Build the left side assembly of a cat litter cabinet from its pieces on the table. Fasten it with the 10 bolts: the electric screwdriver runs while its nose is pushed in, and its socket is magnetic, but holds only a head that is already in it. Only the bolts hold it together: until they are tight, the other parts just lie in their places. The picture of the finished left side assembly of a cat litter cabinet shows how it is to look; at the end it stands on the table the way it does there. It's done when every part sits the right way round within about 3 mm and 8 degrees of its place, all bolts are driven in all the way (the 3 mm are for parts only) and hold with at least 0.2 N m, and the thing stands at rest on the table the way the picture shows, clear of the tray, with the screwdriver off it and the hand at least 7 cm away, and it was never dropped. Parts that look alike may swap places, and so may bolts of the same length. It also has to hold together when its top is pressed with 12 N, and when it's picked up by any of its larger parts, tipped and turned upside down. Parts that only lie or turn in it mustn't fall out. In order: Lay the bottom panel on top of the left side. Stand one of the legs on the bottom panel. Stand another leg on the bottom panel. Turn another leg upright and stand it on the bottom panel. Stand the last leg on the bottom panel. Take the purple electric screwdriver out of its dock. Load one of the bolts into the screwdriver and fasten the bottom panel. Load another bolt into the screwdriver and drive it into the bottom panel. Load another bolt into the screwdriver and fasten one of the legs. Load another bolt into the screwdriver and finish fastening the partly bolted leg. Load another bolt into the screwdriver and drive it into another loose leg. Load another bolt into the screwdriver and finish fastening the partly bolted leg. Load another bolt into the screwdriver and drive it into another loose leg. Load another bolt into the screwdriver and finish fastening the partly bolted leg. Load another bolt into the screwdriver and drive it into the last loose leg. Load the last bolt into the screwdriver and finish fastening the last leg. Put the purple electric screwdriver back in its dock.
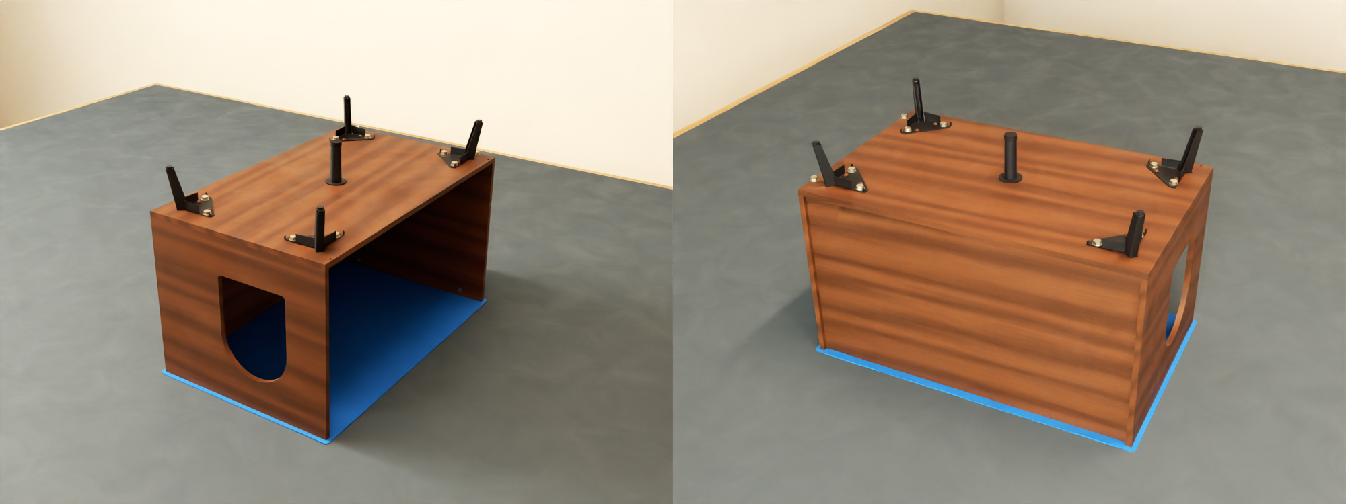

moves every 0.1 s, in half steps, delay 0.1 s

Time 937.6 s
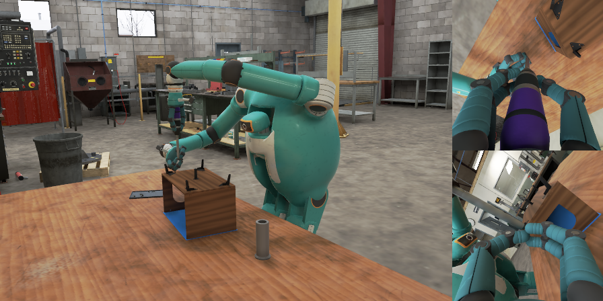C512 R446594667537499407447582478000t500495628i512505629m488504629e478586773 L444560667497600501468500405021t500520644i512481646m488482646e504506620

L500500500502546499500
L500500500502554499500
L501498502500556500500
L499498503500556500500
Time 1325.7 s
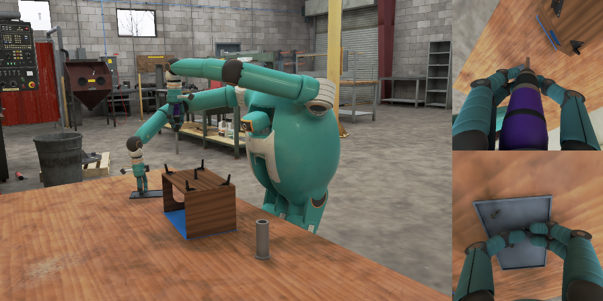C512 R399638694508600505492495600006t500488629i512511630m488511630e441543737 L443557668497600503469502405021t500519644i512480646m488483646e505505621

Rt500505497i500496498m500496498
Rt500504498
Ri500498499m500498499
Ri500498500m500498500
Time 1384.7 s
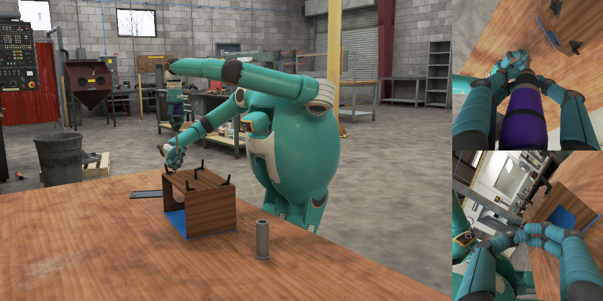C512 R447594667537500407445581478000t500496628i512503630m488504630e470573777 L444556668497600503469502405021t500519644i512481646m488483646e504505621

L509506499
L506506498
L503506501
hold
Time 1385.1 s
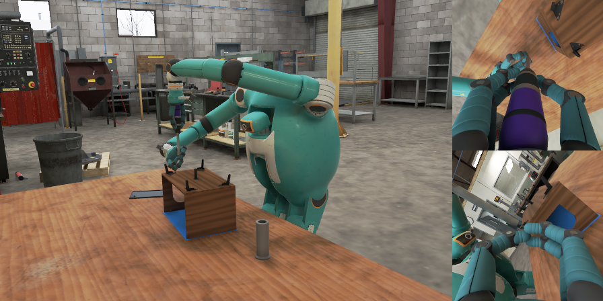C512 R447594667537500407445581478000t500496628i512503630m488504630e470573777 L445558668497600503468502405021t500519644i512481646m488483646e505505619

hold
R500498500 L500498500
hold
hold
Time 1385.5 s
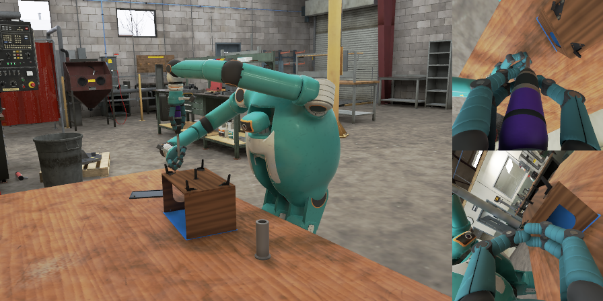C512 R447594667537500407445581478000t500496628i512503630m488504630e470573777 L445558668497600503469502405021t500519644i512481646m488483646e504506619

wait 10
L500500500
L500502500
hold
L500502500
L501502502500516500500
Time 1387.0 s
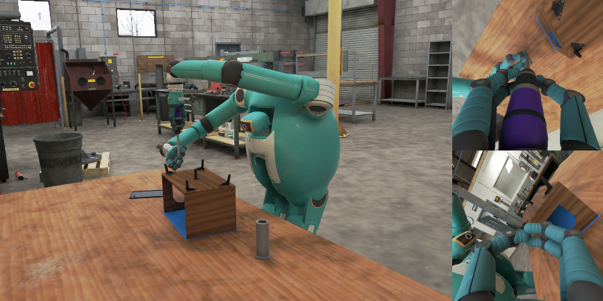C512 R447594667537500407445581478000t500496628i512503630m488504630e470573777 L445559668497600503469502405021t500519644i512481646m488483646e504506619

L501500502500538500500
Rt500503499 L501498502500550500500
L500500500500554500500
L500500500500554500500
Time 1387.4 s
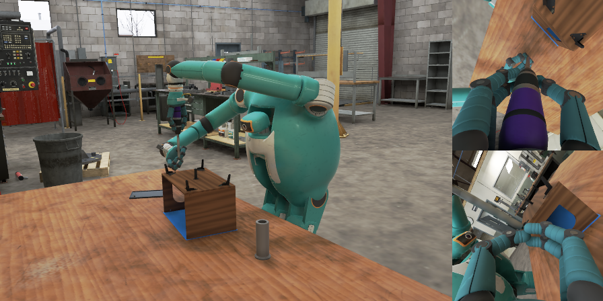C512 R447594667537500407445581478000t500496628i512503630m488504630e470573777 L445559668498600504448502415021t500519644i512481646m488483646e504507619

Rt500502499i500498499m500498499 L498498501500554500500
L500498500500556500500
R500500500 L502500499500556500500
L502500499500554500500
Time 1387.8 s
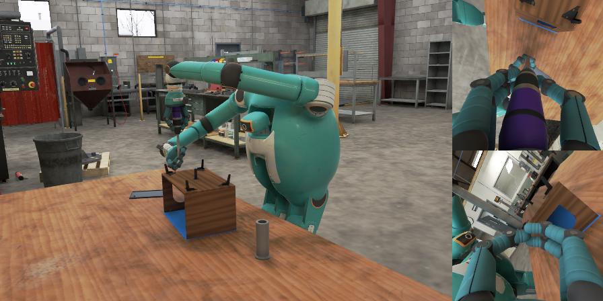C512 R447594667537500407445581478000t500496629i512504630m488504630e470573777 L445559668499600504418502442021t500519644i512481646m488483646e504508619

L501498502500554500500
L502496503500554500500
L501496504500554500500
L499498503500554500500
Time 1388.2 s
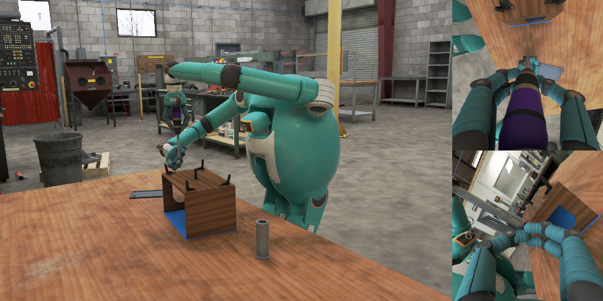C512 R447594667537500407445581478000t500496629i512503630m488504630e470573777 L445559668501600504402502479021t500519644i512481646m488483646e503509620

L500500500500554500500
L502498499500556500500
L502498499500554500500
L500498500500554500500
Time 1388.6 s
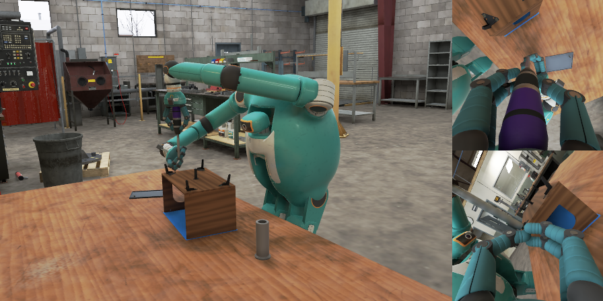C512 R447594667537500407445581478000t500496629i512503630m488504630e470573777 L445559668503600503402502520021t500519644i512481646m488483646e503510622

L501498502500554500500
L501498502500540500500
hold
hold
